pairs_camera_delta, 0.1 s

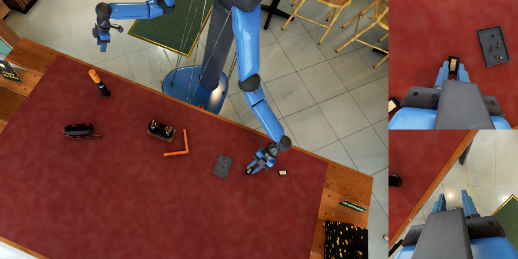R -516 -462 1214, -40 43 81, -45 -86 24, 40. L 300 203 1135, -47 63 62, -71 -69 16, 24. Base. Camera 1154, 7 -31 -95

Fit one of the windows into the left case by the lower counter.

R: position x=+0 y=+0 z=+0 | L: position x=+0 y=-6 z=-16 rotation rx=+0.0 ry=+0.0 rz=+0.1 grip=-23 | base forward=+0 left=+0 turn_left=+0.0
